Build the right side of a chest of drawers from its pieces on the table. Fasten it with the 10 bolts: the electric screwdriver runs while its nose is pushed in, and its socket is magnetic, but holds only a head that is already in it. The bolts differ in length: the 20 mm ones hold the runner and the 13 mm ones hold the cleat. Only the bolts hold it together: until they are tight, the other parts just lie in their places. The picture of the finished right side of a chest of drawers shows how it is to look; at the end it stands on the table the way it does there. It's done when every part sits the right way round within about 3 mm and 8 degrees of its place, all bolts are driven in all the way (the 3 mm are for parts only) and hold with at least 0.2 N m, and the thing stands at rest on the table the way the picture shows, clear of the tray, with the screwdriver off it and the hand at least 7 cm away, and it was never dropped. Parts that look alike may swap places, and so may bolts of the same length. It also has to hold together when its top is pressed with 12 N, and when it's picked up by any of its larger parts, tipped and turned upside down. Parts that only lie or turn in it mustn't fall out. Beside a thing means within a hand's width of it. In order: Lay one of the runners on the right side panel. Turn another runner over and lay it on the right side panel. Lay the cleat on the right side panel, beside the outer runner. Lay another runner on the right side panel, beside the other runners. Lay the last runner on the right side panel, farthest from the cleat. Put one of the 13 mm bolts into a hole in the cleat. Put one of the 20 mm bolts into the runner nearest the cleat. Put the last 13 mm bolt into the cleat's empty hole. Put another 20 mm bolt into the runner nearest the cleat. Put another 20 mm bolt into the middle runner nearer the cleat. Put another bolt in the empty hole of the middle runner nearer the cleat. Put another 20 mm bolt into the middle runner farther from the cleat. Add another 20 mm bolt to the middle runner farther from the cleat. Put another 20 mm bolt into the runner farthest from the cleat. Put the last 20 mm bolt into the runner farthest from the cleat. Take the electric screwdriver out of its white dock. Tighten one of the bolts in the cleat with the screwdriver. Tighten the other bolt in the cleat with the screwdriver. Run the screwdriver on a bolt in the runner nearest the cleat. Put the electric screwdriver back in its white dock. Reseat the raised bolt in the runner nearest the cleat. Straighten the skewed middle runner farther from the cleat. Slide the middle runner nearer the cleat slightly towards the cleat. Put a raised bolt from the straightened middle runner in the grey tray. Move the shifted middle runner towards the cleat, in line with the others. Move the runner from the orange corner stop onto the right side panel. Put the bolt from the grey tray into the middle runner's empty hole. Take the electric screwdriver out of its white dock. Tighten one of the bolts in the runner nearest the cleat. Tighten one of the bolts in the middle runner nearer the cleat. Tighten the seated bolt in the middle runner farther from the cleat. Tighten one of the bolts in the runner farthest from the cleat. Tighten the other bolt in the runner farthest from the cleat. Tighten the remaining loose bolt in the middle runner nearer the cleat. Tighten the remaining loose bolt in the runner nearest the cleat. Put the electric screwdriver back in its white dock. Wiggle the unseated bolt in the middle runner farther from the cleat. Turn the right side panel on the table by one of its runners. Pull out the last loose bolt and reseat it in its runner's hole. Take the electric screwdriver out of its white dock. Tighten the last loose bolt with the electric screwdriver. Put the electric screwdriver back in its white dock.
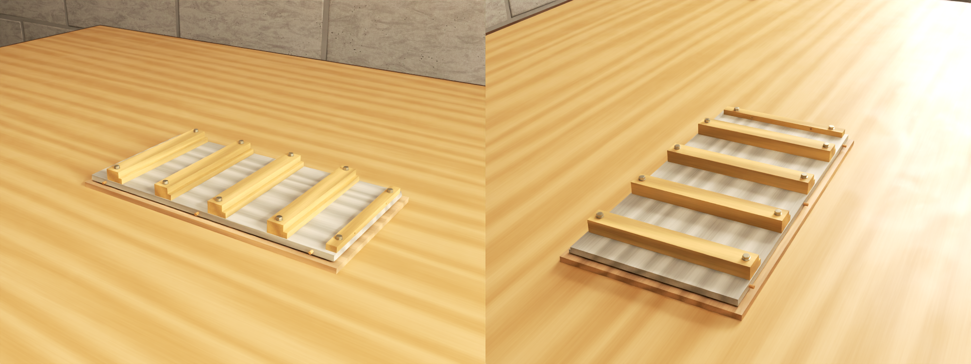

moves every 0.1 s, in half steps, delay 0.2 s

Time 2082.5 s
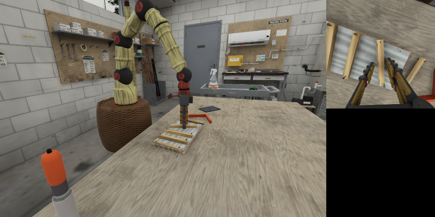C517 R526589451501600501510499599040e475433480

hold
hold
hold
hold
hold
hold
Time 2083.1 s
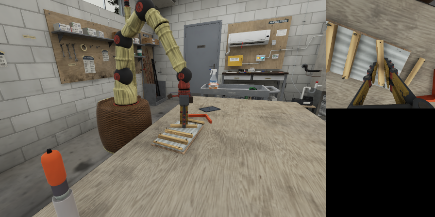C517 R526589451501600501510499599022e476433480

R498496499500500500494
hold
hold
hold
hold
hold
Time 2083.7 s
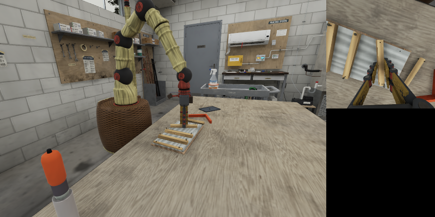C517 R526589451501600501510499599022e475433480

hold
hold
hold
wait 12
R498492499
R496482499
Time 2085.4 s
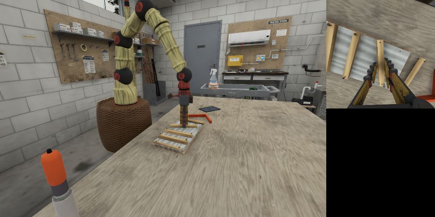C517 R526589451501600501510499599022e475433480

R494466498500504500500
R495454496500510500500
R496450488500522500500
R493458478500534500500
R493480474500542500500
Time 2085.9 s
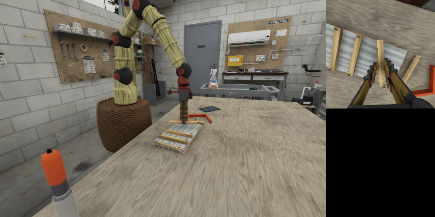C517 R525582450502600500516499599022e471430482

R493504474500542500500
R493522478500530500500
R495530485500518500500
R496526494
R498516499498504499500
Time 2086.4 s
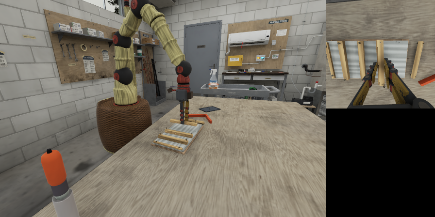C517 R524582444502600501546499589022e470429480

R497504501
R497500501500500500500
hold
hold
hold
